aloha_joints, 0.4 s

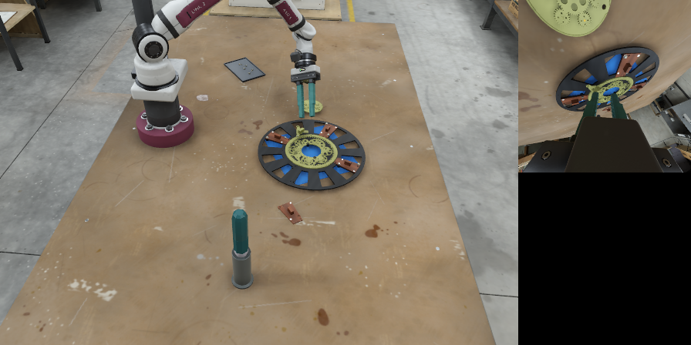R joints -28 55 88 -69 77 -27, 427 45 824, 10 -70 -71, 88 -26 39, 23. Camera 385 -996 1563, -7 72 -69, 100 10 0
[-0.492, 0.951, 1.537, -1.201, 1.346, -0.471, 0.28]

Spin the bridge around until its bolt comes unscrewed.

[-0.319, 0.798, 1.679, -0.910, 1.011, -0.130, 0.18]
